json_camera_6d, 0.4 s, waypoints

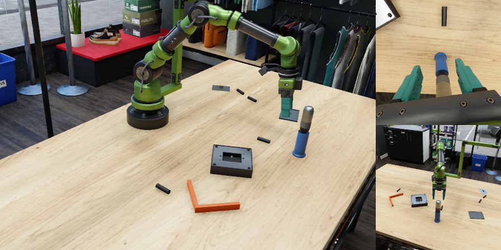R 344 -55 1326, 8 90 43, 35 -43 83, 62. Camera 732, 5 -88 -48
{"arm": {"position": [0.344, -0.055, 1.326], "rotation": [-0.932, -0.087, 0.352, 0.354, -0.430, 0.831], "gripper": 0.062}}

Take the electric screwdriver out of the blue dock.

{"arm": {"position": [0.350, -0.049, 1.326], "rotation": [-0.932, -0.087, 0.352, 0.354, -0.429, 0.831], "gripper": 0.054}}
